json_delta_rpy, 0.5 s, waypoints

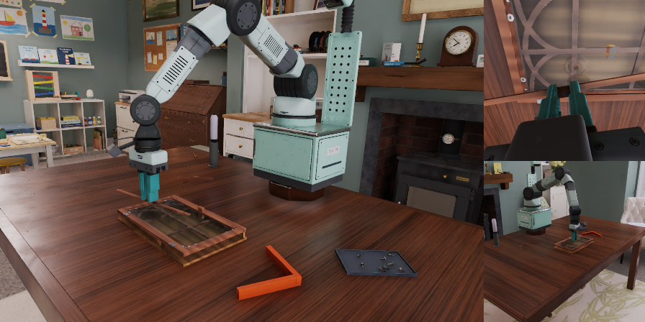R 520 -96 84, 0 0 -100, -15 99 0, 17. Camera 949 649 395, -70 -67 -25, -70 71 3

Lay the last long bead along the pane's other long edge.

{"arm": {"position": {"x": 31.0, "y": 64.6, "z": -19.5}, "rotation": {"roll": 0.0, "pitch": -0.1, "yaw": -9.7}, "grip": 0.00}}
